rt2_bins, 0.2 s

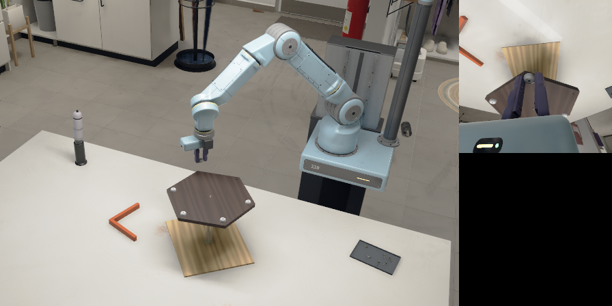R 463 -389 239, -1 1 -100, -72 69 1, 18. Base. Camera 1855 178 1266, -79 -27 -56, -36 93 6

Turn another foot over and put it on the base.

0 148 135 124 128 127 127 206 128 128 128
